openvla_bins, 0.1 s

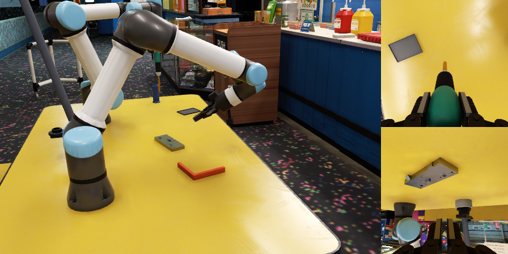R 36 -43 1562, -79 48 38, -24 33 -91, 6. L -177 -381 2045, 4 95 32, -98 10 -18, 34. Camera 618, -3 -95 -32

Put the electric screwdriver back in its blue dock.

128 128 128 128 128 128 23 125 122 144 128 128 128 73
